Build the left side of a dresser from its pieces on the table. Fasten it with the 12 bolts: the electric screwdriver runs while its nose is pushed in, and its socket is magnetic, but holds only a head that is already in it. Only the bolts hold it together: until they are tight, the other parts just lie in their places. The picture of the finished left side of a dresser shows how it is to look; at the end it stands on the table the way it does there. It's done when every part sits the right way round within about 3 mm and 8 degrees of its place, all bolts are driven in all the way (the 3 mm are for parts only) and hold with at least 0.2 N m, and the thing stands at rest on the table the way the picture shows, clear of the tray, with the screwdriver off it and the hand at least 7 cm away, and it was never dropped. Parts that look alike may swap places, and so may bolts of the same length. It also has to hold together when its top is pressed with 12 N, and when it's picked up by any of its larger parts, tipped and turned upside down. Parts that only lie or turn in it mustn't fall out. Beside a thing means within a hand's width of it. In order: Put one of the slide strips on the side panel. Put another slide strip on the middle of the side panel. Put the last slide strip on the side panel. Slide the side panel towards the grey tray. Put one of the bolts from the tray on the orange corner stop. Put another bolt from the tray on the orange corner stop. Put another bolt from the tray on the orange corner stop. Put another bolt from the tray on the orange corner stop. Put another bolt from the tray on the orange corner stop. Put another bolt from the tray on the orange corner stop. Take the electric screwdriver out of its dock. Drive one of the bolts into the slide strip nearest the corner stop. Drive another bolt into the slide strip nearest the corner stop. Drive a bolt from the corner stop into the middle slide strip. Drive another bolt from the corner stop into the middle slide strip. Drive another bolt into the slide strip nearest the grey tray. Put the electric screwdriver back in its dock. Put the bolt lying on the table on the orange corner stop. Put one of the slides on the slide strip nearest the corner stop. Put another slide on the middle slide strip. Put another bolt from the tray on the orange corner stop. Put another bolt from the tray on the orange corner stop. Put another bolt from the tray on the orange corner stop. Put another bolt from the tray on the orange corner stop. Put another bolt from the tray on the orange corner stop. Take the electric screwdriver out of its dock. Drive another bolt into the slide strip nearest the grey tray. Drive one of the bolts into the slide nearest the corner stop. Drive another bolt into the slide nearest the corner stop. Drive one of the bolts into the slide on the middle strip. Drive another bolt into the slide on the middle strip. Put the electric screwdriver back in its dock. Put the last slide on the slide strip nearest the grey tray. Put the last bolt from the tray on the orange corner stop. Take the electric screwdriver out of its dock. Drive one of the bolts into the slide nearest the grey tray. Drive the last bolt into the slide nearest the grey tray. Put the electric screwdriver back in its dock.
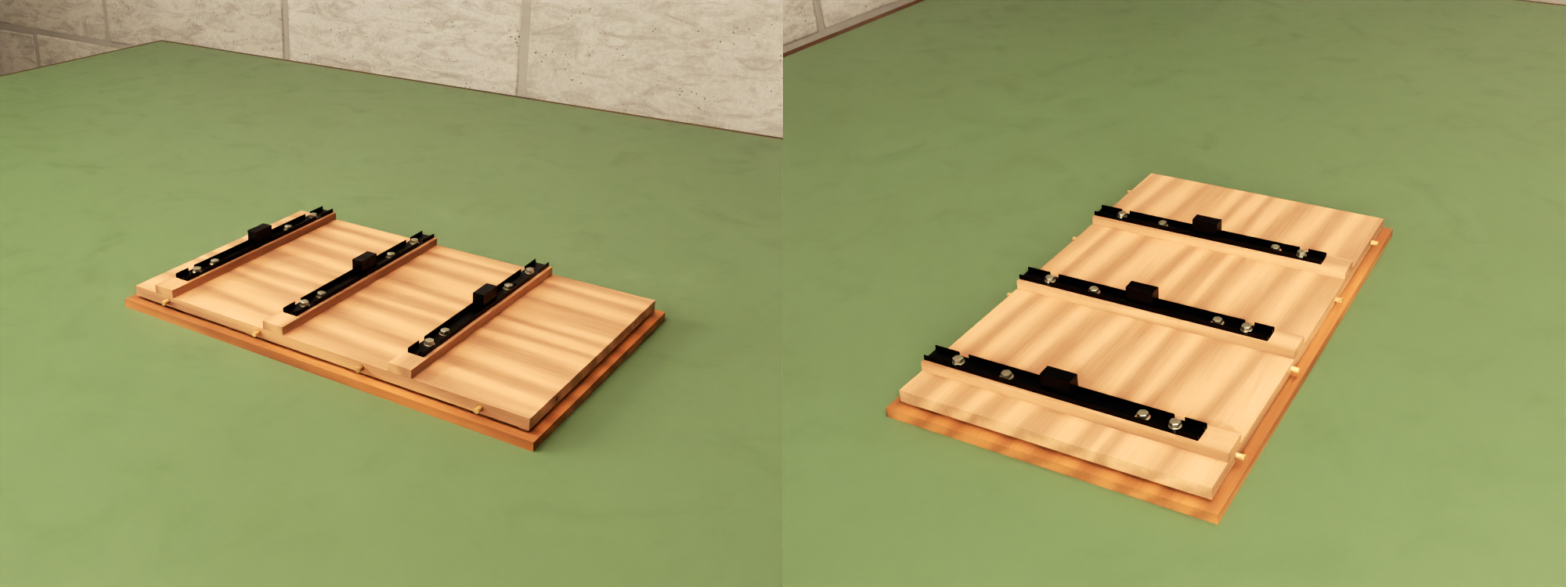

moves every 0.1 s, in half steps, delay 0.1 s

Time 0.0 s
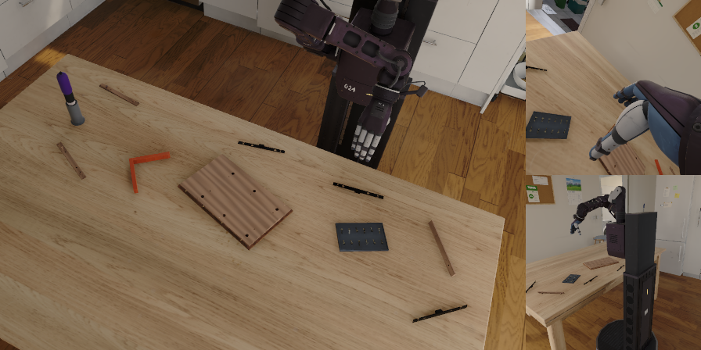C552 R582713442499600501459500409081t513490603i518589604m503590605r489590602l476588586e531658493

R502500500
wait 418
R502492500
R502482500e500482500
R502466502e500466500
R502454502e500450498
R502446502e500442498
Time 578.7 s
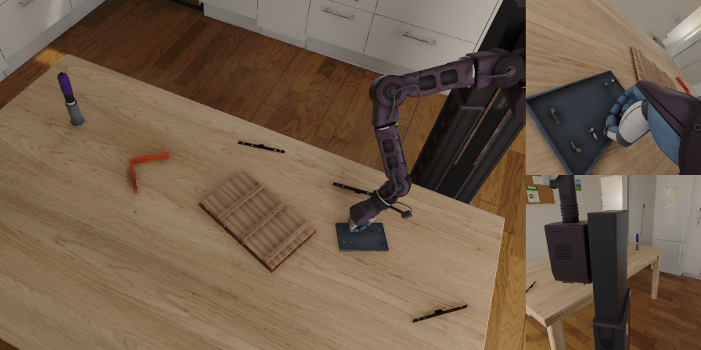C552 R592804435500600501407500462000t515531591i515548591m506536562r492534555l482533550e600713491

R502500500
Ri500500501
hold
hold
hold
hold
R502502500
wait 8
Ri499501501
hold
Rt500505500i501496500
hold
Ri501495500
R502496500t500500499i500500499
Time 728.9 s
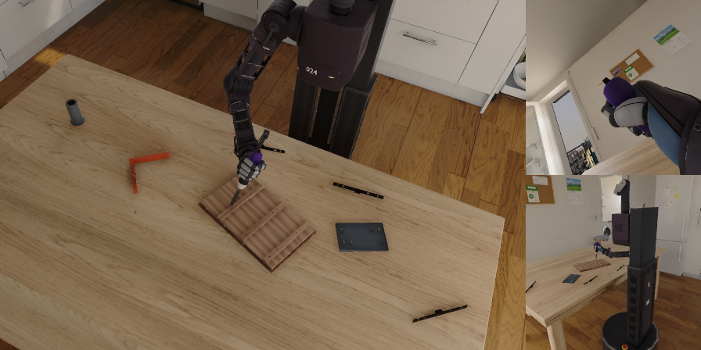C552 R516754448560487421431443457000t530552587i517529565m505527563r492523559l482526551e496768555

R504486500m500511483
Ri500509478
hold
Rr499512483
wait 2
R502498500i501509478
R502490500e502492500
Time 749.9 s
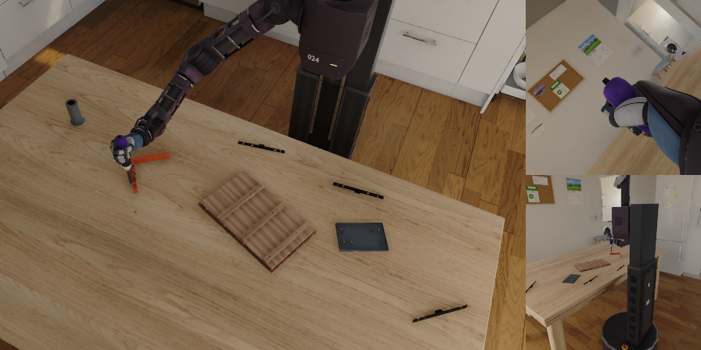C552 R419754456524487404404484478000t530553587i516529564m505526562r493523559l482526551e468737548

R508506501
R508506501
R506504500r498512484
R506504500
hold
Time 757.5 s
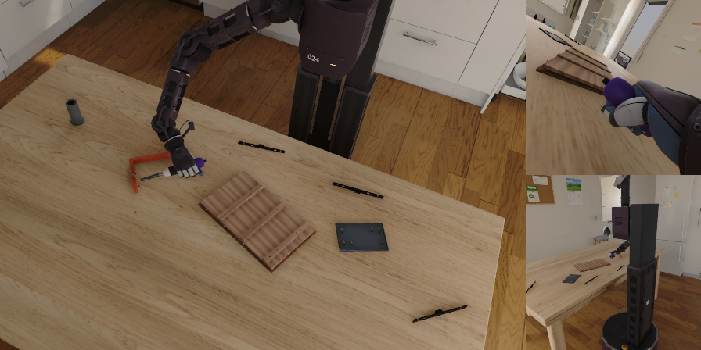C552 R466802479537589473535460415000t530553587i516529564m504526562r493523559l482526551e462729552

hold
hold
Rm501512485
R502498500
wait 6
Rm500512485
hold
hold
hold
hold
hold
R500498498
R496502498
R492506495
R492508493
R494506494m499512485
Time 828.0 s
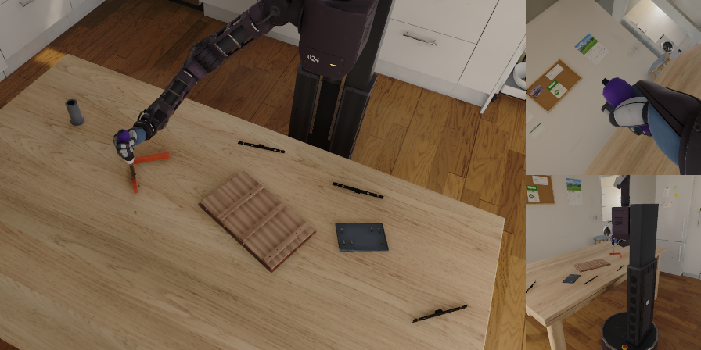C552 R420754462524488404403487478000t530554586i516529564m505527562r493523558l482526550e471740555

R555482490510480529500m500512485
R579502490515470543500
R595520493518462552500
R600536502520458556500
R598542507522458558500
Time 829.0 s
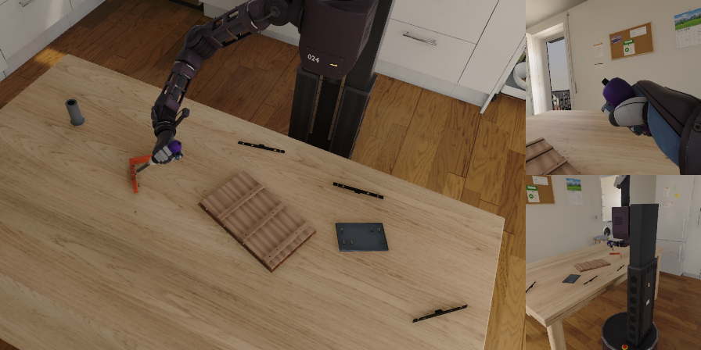C552 R457770466558547433461444427000t530554586i516529564m505527562r493523558l482526550e466732561

R553578548522456560500r499512488
R540578551520458558500
R526570550520460552500
R516562547519466546500
R509554541515470539500m500512486
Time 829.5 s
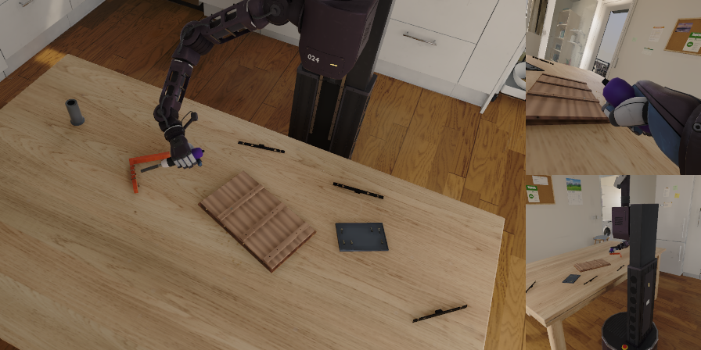C552 R467789478547580462514451414000t530554586i516529564m504527562r493523558l482526550e463728561

R500548526510480529500
R491542513507488519500m501512486
R490534503
R492526499502498504500
R496514498
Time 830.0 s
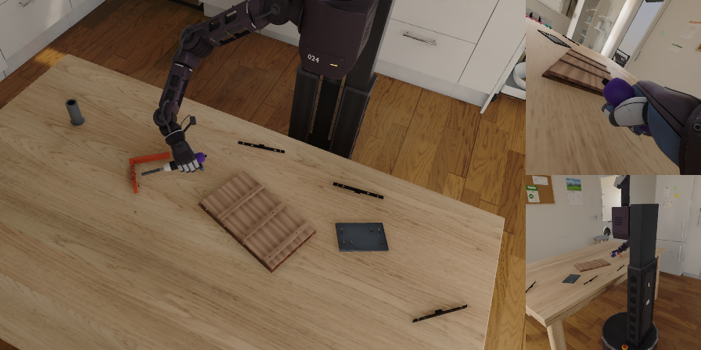C552 R465801483537589473532461414000t530554586i516529564m505527562r493523558l482526550e463729558

hold
R502498500500500502500
R502496500
hold
hold
hold
hold
hold
Rm500512485
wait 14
R502496500
R502486500
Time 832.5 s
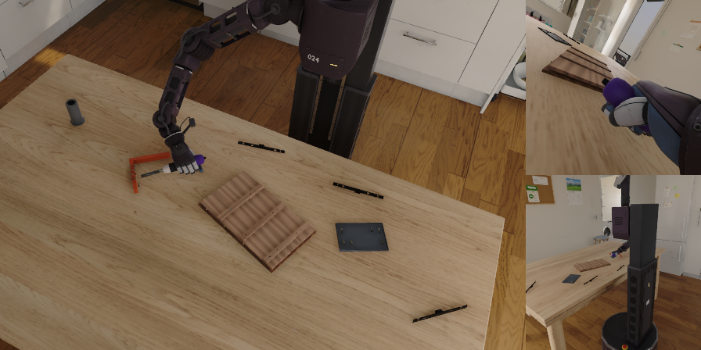C552 R465802483536589473532461414000t530554586i516529564m505527562r493523558l482526550e464731557

R500470498498502500500
R499450486495510490500
R498434470490518475500
R492424453485530459500
R486418443482538448500
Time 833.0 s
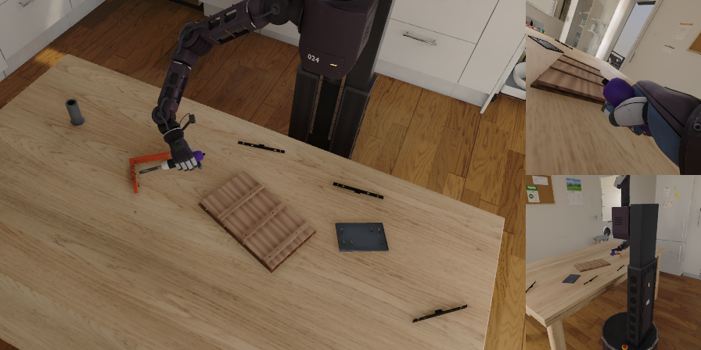C552 R465794480541585468524456413000t530554586i516529564m505527562r493523558l482526550e462728559

R474416442480542442500
R464416445480542442500
R451420454480542444500
R443424460480544444500
R432430467480544444500
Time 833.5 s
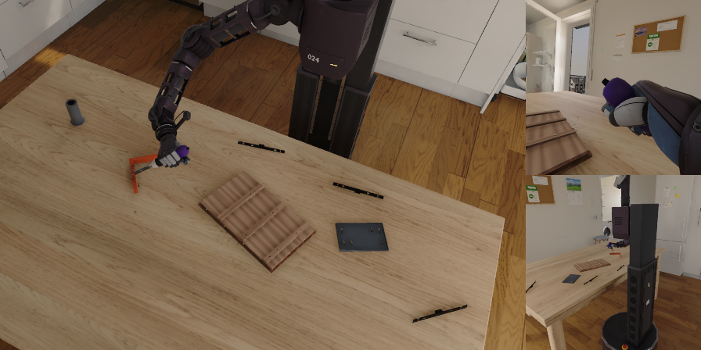C552 R458773466559554440472444422000t530554586i516529564m505527562r493523558l482526550e464731559

R426436472480542444500m500512486
R419442478480542444500
R417450484482542446500
R419460490482538448500
R420466496484536453500
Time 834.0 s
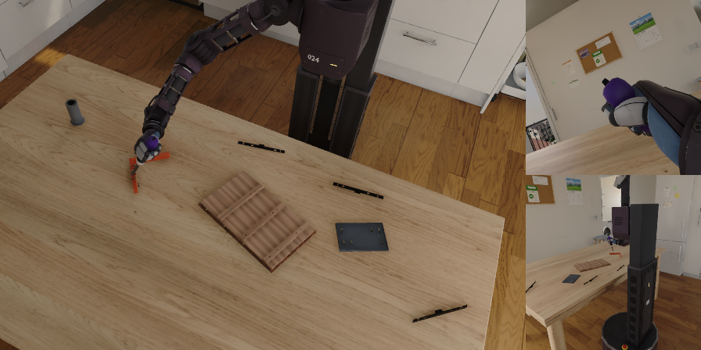C552 R439757459550515415425458449000t530554586i516529563m505527562r493523558l482526550e467735557

R428474503485532459500
R437482507489528465500
R449496510492522471500l501509492
R463508507496518480500
R480516504
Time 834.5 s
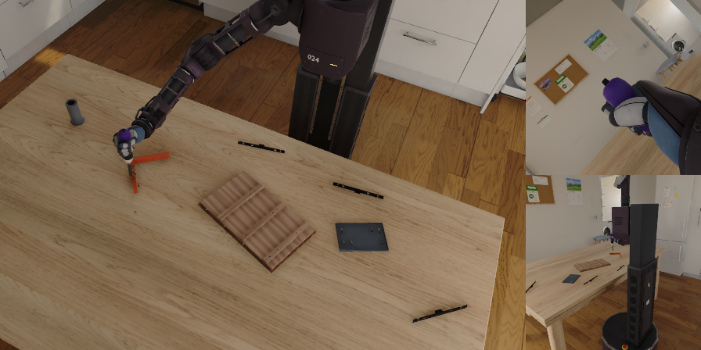C552 R421751460528491405405483473000t530554586i516529563m505527562r493523558l482526550e469738555

R494518502
R502510500
R504504500500500500500
hold
R502498500502500500500
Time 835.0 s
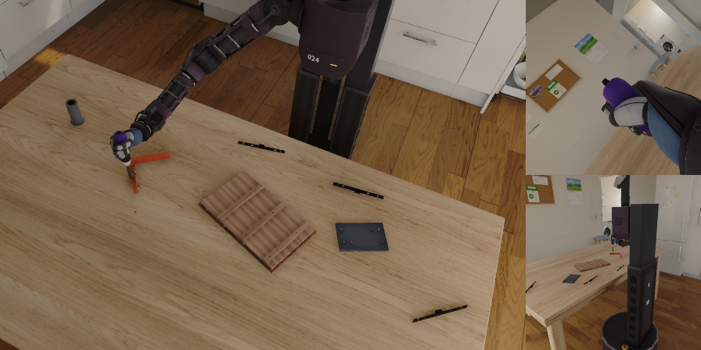C552 R418755460524488404403487478000t530554586i516529563m505527562r493523558l482526550e470740552

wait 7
Rl501509493
Rt498509494
hold
hold
hold
R504498502
R504502504
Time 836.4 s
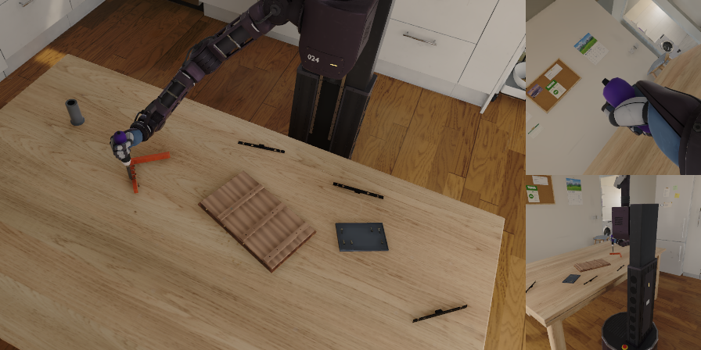C552 R418755460524489403403487478000t531554586i516529563m505527562r493523558l482527550e470739552

R504504506
hold
hold
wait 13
R506498502
hold
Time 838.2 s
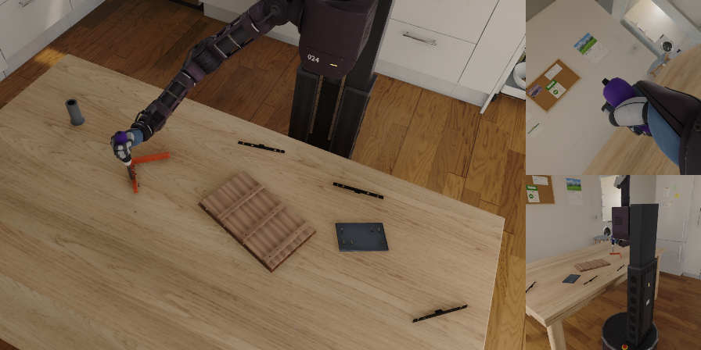C552 R418755461524489403403487478000t531554586i516529563m505527562r493523558l482527550e471740553

R508496503
R508496501
hold
hold
hold
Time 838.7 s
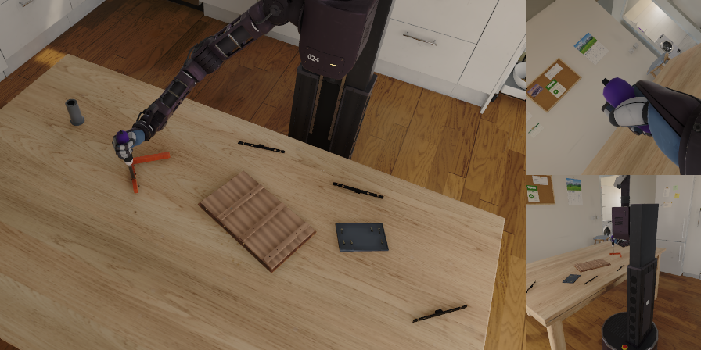C552 R419756461524489403403487478000t531554586i516529563m505527562r493523558l482527550e471740554

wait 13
R504496500
hold
hold
hold
Rm500512485
hold
hold
Rr498512488
hold
hold
hold
hold
hold
hold
Rr499512488
hold
hold
R504498502
hold
hold
R504498500
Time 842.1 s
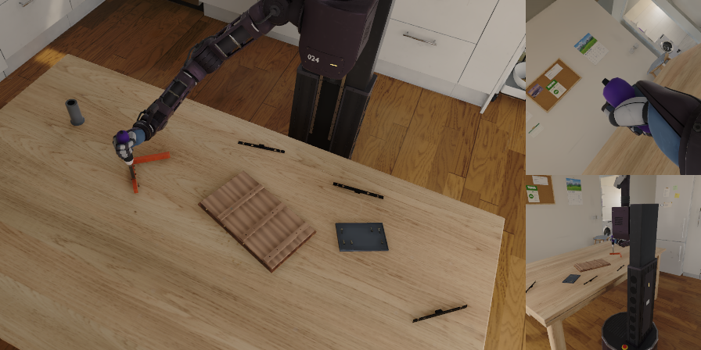C552 R419755462524489403403487478000t531554586i516529563m505527562r493523558l482527550e471740554

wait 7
Rt497509495
hold
Rm501512486r499512488
hold
hold
hold
hold
R504498500
hold
Rt498510493m500512485
R504496500
hold
hold
hold
hold
Rt498509494m500512486
hold
hold
Rl501508492
Ri502509479
Rm499512485
hold
hold
hold
hold
R504498500m500512486
hold
hold
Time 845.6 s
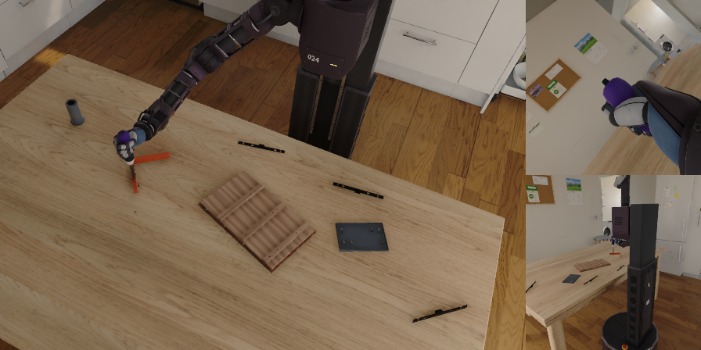C552 R420755462524489403403487478000t531554586i517529563m504527562r493523558l482526550e472740555

hold
Rm501512486
hold
Ri501509479
hold
hold
hold
hold
Rl501509493
hold
Rm500512486
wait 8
R502492500
R502480500m499512485
R512470499504496504500
R537472495507488519500
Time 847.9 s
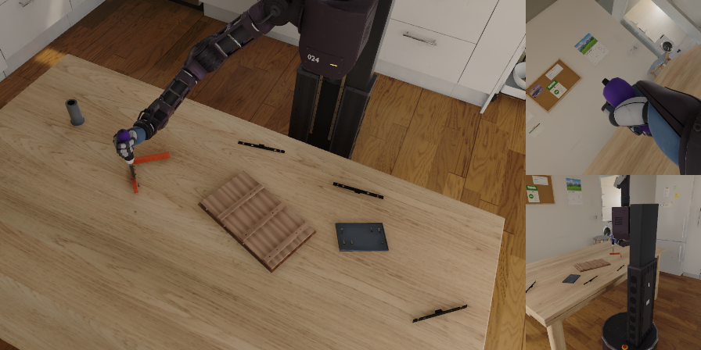C552 R420754462524489403403487478000t531554586i516529563m504527562r493523558l482527550e471740555

R563486491512476533500
R585508490517466545500
R595526495520460554500
R598538501520458558500m500512486
R596544507520458558500
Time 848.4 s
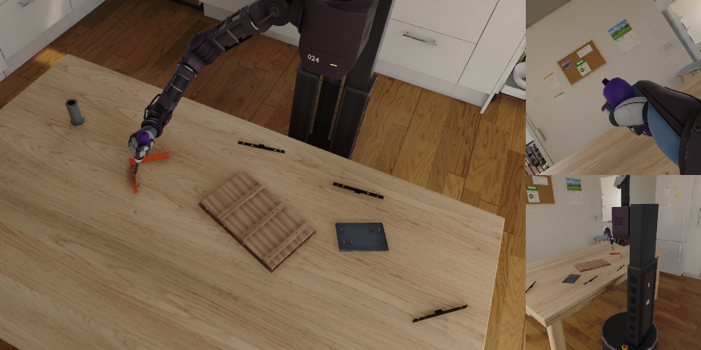C552 R438755460545511412419463454000t531554586i516529563m504527562r493523558l482527550e469736560

R593552515520456558500
R586560525522456558500m501512486
R578568534522456560500
R567574543522456560500
R557576548522456560500
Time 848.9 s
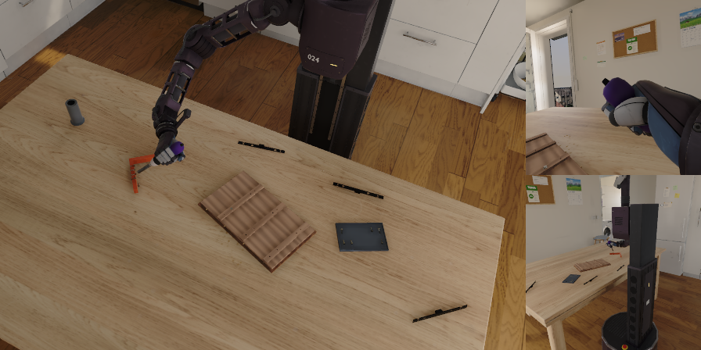C552 R459771466558549435464444425000t531554586i516529563m505527562r493523558l482527550e465731561

R544576549522458558500
R532574551520458556500
R520570550518462550500m500512485
R510560547517466545500
R503552538515474537500
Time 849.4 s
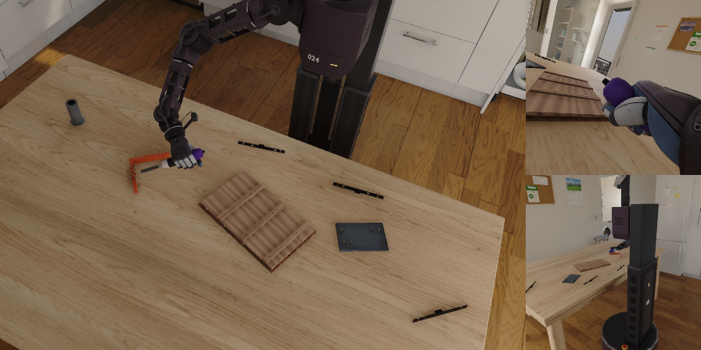C552 R467790478546581463515452413000t531554586i516529563m505527562r493523558l482527550e462728561

R494544524510482527500
R491538511505490514500
R492530501
R494520498502500502500
hold
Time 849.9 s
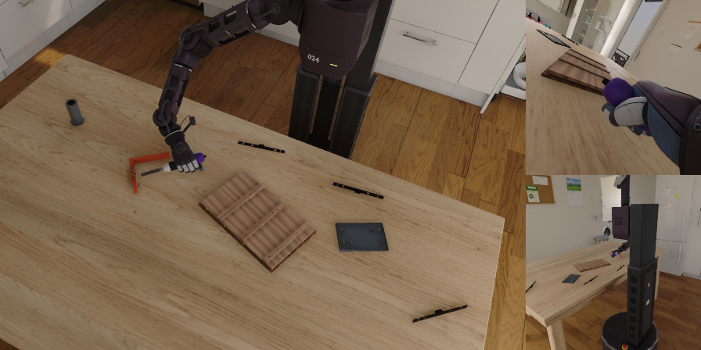C552 R465801483537589473531461414000t531554586i516529563m505527562r493523558l482527550e463729558

hold
hold
R502498500500500502500
hold
hold
hold
Ri501509479l500508492
hold
hold
hold
hold
hold
Rr499513489
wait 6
Rr498512488
hold
Rl501508492
hold
R500496500
R500486500
R500470500
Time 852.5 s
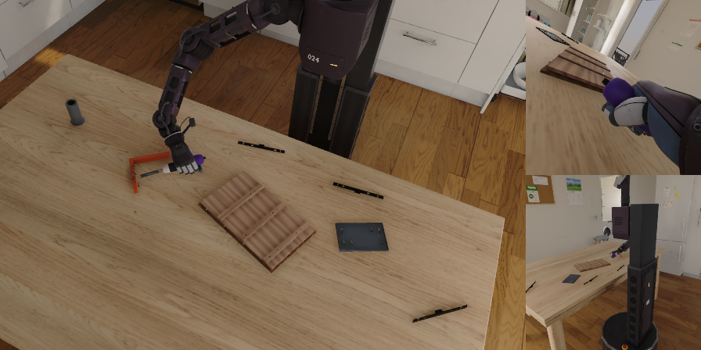C552 R465802483537589473531461413000t531554586i516529563m505527562r492523558l482527550e463730557

R501454490497508492500e495488518
R500440476492516479500m499512485r499512488
R495428460487528463500
R488420445482536452500
R478418442480542444500
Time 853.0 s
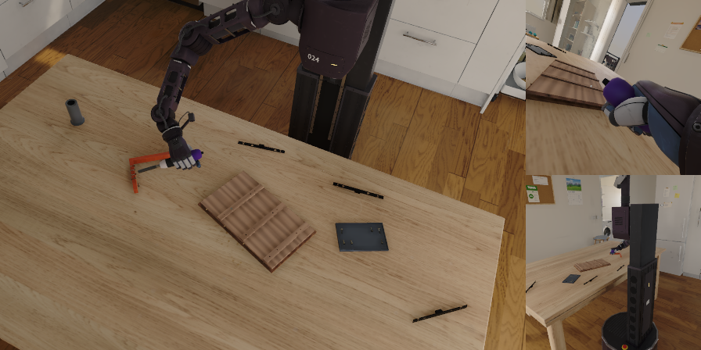C552 R464790478545582465517454413000t531554586i516529563m504527562r493523558l482527550e462727560

R468418447480544444500
R455420454480544444500m500512486
R447426458480542444500
R435430461478542444500
R428434468480542444500m501512486
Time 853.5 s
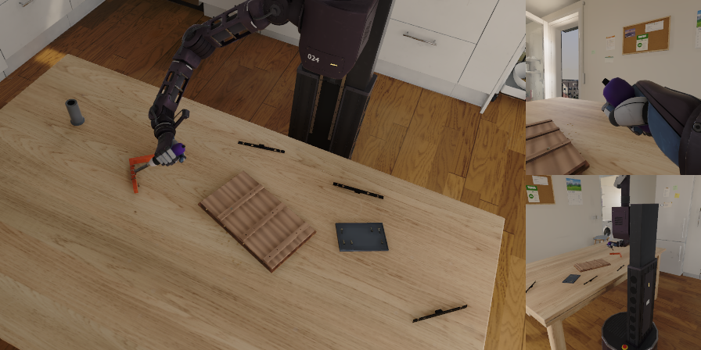C552 R456770465558549435463445425000t531554586i516529563m504527562r493523558l481527550e465731560

R422440476480542446500
R417446484482542446500
R416458492482540448500
R420466496484538453500
R430476501487532459500
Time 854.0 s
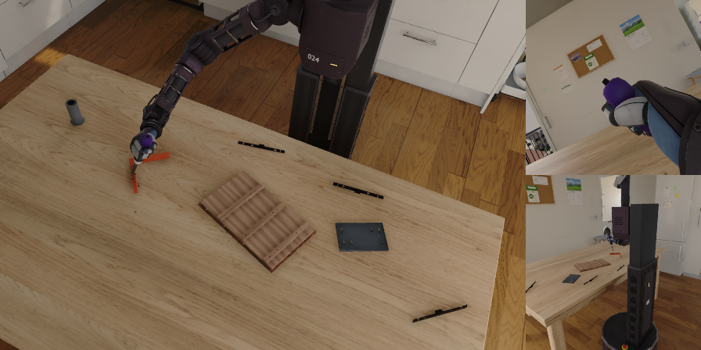C552 R435755459546511412420463454000t531554586i516529563m505527562r493523558l482527550e468735557

R436480503489528465500
R449492506490524471500
R462506505494518477500
R480516502497512488500l501508492
R494518500
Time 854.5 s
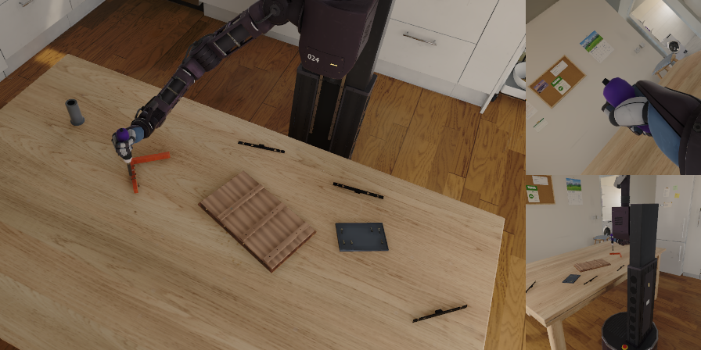C552 R420752460526490404404485476000t531554586i516529563m505527562r493523558l482527550e470739554

R502514500
R504506500502500500500
hold
hold
hold
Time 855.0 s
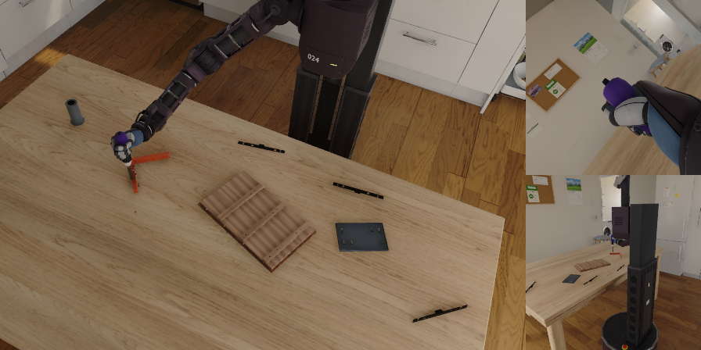C552 R419755460523489403403488478000t531554586i516529563m505527562r493523558l482527550e471740552

hold
Rm500512485
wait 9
R500500504
R497504510
hold
R500500504502500500500
hold
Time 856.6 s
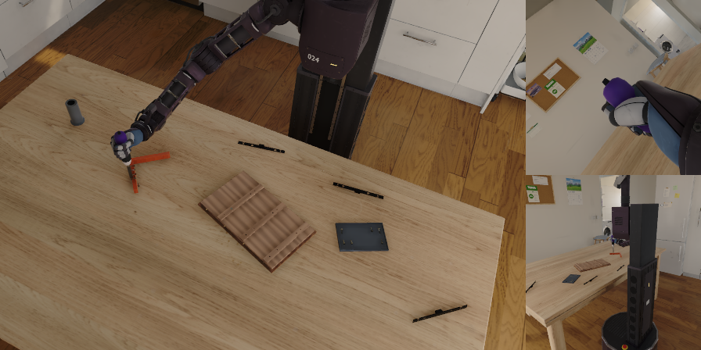C552 R418756461523489403403488478000t531554586i516529563m505527562r493523558l482526550e471740553

Rr499513489
hold
Rm500512486
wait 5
Rr499512488
hold
Ri502509479
hold
R504498500
R506498502
R508496503
R508496503
R506496500
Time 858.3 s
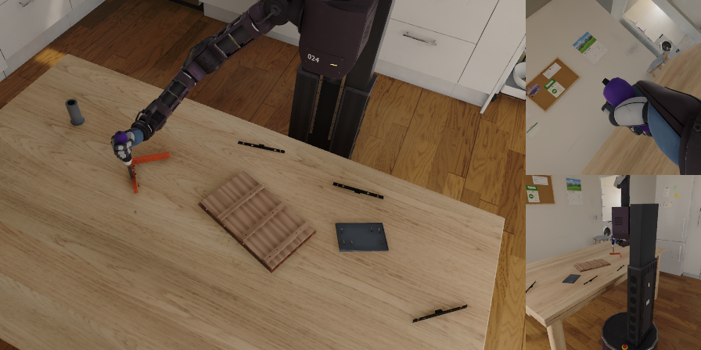C552 R418756461523490403403488478000t531554586i517529563m505527562r493523558l482526550e471740553

hold
Ri501509479
hold
hold
hold
hold
hold
Rr498512488
hold
hold
hold
Rl501509492
hold
hold
hold
R504498500
Rr499513489
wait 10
Rr499512488
hold
hold
hold
hold
hold
R504498500
hold
R506498502
hold
